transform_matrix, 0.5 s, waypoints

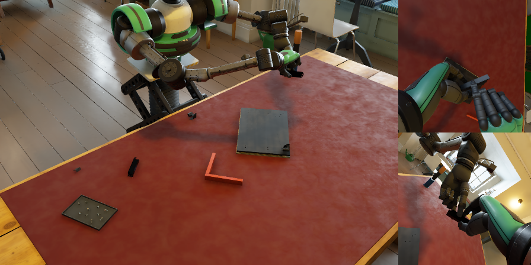R 571 171 1005, 10 53 -84, -24 83 50, 6, tips 15 32 124, 15 61 126, 6 44 64, -10 42 58, -22 41 52. L 548 178 997, 56 -71 -43, -8 -56 83, 11, tips 15 -29 125, 15 -66 126, 6 -44 71, -10 -41 63, -22 -40 57. Base. Camera 1410 -1023 1720, -62 54 -58, 66 75 0
right matrix: -0.965 -0.241 0.100 0.571 -0.152 0.832 0.533 0.171 -0.212 0.499 -0.840 1.005; gripper: 0.006; thumb: 0.015 0.032 0.124; index: 0.015 0.061 0.126; middle: 0.006 0.044 0.064; ring: -0.010 0.042 0.058; little: -0.022 0.041 0.052
left matrix: 0.826 -0.076 0.558 0.548 0.430 -0.555 -0.712 0.178 0.364 0.828 -0.426 0.997; gripper: 0.011; thumb: 0.015 -0.029 0.125; index: 0.015 -0.066 0.126; middle: 0.006 -0.044 0.071; ring: -0.010 -0.041 0.063; little: -0.022 -0.040 0.057
base: 0.000 0.000 0.000

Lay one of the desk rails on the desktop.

right matrix: -0.965 -0.241 0.100 0.572 -0.152 0.832 0.533 0.171 -0.212 0.500 -0.840 1.005; gripper: 0.000; thumb: 0.016 0.038 0.123; index: 0.016 0.054 0.124; ring: -0.010 0.042 0.057; little: -0.021 0.041 0.052
left matrix: 0.826 -0.076 0.558 0.517 0.430 -0.555 -0.712 0.217 0.364 0.828 -0.426 1.021; thumb: 0.015 -0.028 0.125; index: 0.014 -0.066 0.126; middle: 0.006 -0.044 0.073; ring: -0.010 -0.040 0.066; little: -0.021 -0.040 0.059
